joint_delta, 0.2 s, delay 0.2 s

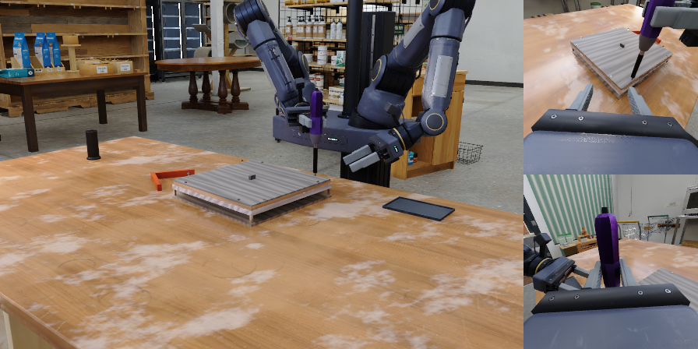R joints -23 64 11 114 -19 -68 -22, 465 188 196, 62 78 -2, 78 -62 -1, 30. L joints 42 38 -4 114 77 54 17, 448 290 101, 61 -65 -45, -73 -69 0, 64. Torso joints 504. Base. Camera 1568 932 431, -74 -62 -27, -64 76 0

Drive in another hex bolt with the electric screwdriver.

R500506499499500496498470 L500500500500500500501500 B500500500
